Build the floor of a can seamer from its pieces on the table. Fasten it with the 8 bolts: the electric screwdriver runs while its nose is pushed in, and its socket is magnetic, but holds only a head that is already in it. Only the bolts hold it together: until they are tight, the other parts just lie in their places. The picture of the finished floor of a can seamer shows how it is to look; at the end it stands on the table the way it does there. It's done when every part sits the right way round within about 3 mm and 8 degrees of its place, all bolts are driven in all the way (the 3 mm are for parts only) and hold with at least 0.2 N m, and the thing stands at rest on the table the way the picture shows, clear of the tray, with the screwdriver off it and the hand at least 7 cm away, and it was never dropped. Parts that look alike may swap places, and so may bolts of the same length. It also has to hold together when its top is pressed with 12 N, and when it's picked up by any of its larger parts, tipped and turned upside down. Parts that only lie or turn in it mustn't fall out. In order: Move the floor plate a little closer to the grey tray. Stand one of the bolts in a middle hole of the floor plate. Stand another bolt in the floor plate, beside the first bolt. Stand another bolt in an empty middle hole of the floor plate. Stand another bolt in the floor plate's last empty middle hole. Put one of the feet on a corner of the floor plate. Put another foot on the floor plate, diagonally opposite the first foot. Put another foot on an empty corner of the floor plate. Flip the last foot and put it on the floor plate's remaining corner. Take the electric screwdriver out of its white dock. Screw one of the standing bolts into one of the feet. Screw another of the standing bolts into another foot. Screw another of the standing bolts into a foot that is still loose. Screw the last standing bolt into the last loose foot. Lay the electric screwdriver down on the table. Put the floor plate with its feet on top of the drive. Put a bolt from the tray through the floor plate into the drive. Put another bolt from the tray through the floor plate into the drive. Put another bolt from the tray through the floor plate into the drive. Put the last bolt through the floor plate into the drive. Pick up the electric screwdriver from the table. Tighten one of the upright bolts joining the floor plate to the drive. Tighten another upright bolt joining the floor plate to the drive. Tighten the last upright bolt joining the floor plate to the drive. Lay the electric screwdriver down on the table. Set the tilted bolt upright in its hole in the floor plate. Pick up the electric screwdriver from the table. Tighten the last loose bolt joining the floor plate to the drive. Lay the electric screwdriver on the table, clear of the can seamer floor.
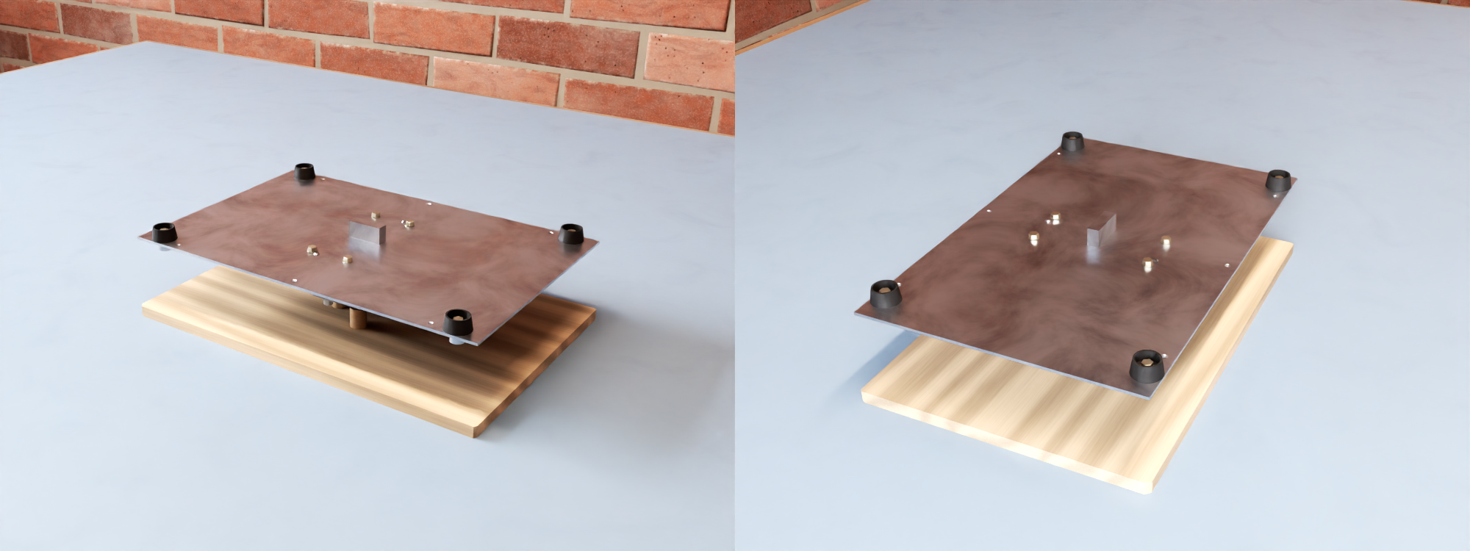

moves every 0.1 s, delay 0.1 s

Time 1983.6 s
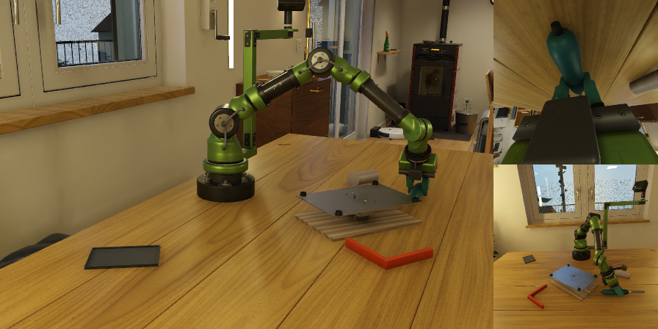C515 R625614617522587544410500544030e552522618

R500503500
hold
R500500500
R500500500
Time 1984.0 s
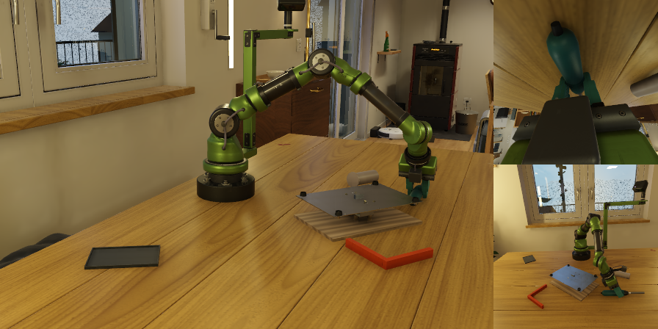C515 R625615617522587544410500544030e553523617

hold
hold
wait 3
Re498498492
hold
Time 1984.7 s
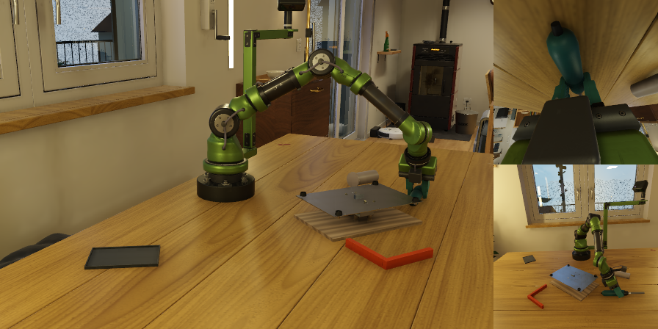C515 R625615617521587544410500544030e553523617

hold
hold
hold
R500500500500500500520
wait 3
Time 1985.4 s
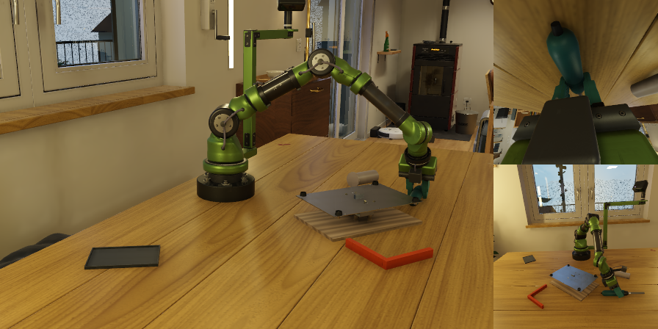C515 R625615617522587544410500544032e552523615

hold
R500501500
hold
hold
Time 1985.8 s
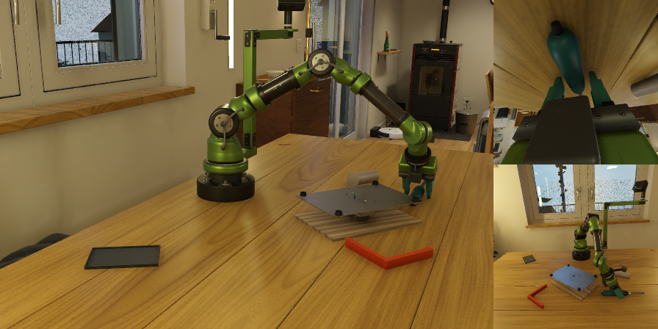C515 R625615617522587544410500544050e552523615

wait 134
R500499500
R500493500
R500485499500500500470
R498477496499501501500
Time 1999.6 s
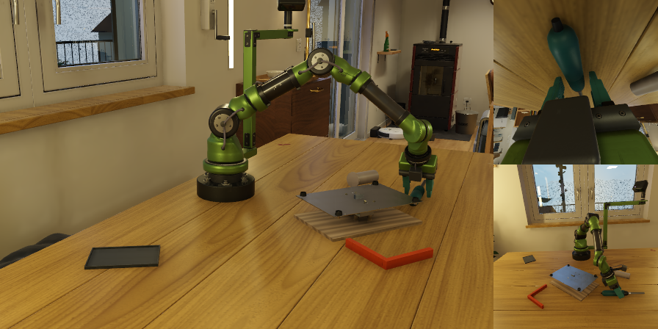C515 R625613617522587544410500544050e552522616

R496470493498501501500
R491470484494501503500
R485474473489502506500
R481479469486502508500
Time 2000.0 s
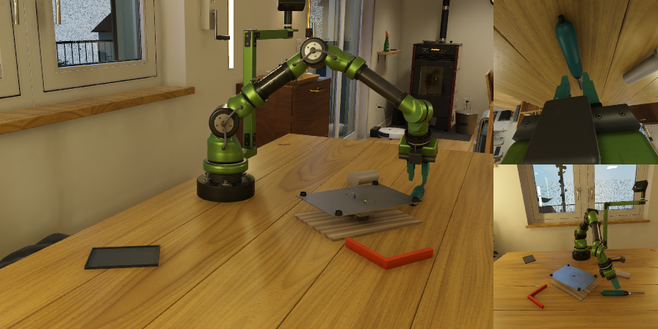C515 R622601611519591537411500545021e547516617

R479483469485502509500
R477487469484502509500
R476491469484502509500
R475494469484502509500
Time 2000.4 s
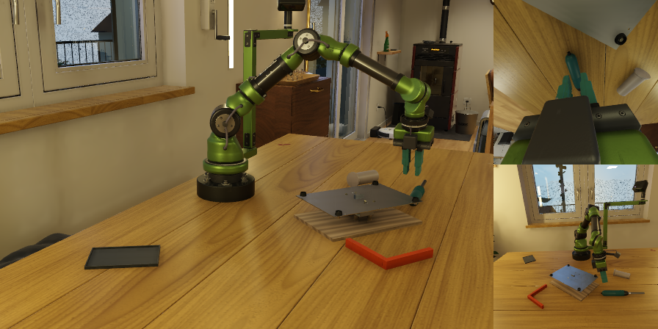C515 R613594597508599515412500548020e543511621

R475496468484502509500
R474497468484502510500
R474498469484503510500
R473500470484502510500
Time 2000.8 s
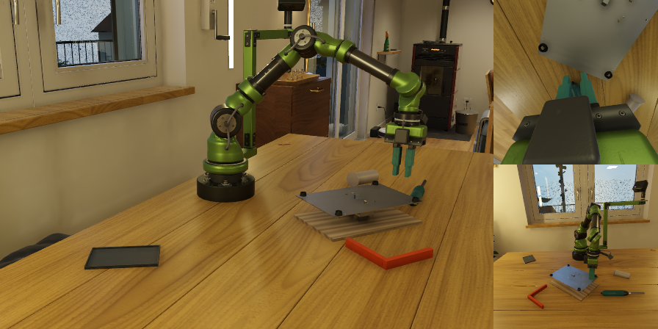C515 R601592583494599490414500551020e541509625

R472501470485502510500
R471501471485502510500
R471500473485502510500
R472500476486502509500
